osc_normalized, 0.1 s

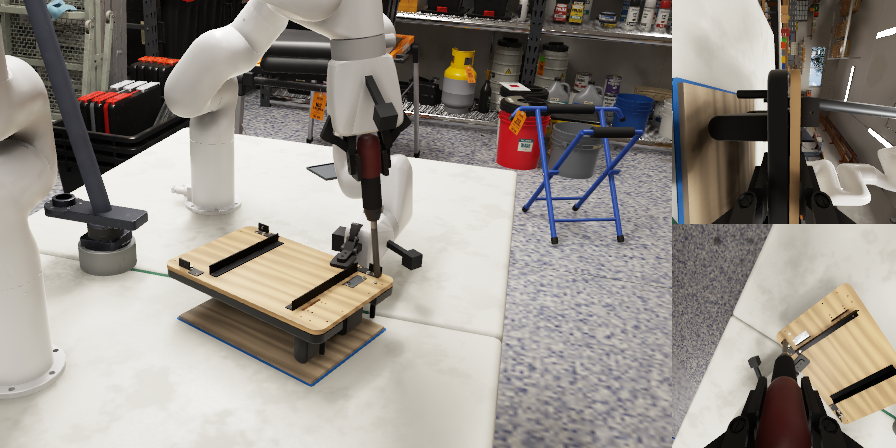R 482 -56 285, 17 0 -99, -85 -51 -14, 33. L 447 -20 83, -13 -99 -2, -1 -2 100, 24. Camera 670 -1010 610, -22 89 -40, 96 26 5

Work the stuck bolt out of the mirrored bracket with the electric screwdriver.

[0.009, 0.001, 0.000, -0.011, 0.010, 0.065, 0.99, 0.000, 0.000, 0.000, 0.000, 0.000, 0.000, 0.99]
